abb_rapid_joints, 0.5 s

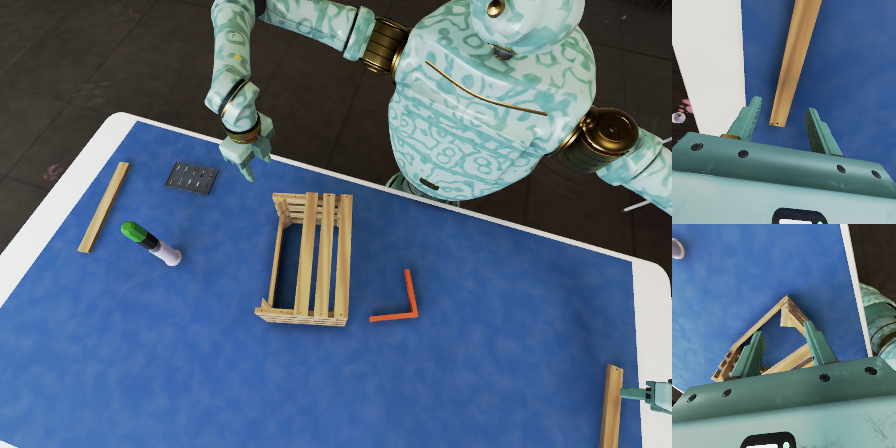R joints 140 65 -122 109 -108 109 95, 449 -348 287, 0 0 -100, -100 0 0, 51. L joints 89 85 -100 67 -107 84 -35, 385 665 85, 0 0 -100, 15 -99 0, 57. Torso joints 282. Base. Camera 707 14 910, -35 -20 -92, -54 84 2
T_ROB_R: MoveAbsJ [140.2,64.5,-122.3,109.4,-107.9,108.7,95.1], vmax, fine, tool0;
T_ROB_R: g_MoveTo 51.2;
T_ROB_L: MoveAbsJ [88.9,84.8,-99.6,67.1,-106.7,83.8,-34.7], vmax, fine, tool0;
T_ROB_L: g_MoveTo 57.1;
Set_torso [281.6];
Set_base [0.0,0.0,0.0];

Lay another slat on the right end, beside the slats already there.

T_ROB_L: MoveAbsJ [85.7,83.2,-100.3,65.7,-103.5,79.4,-33.3], vmax, fine, tool0;
Set_base [0.1,0.2,0.0];
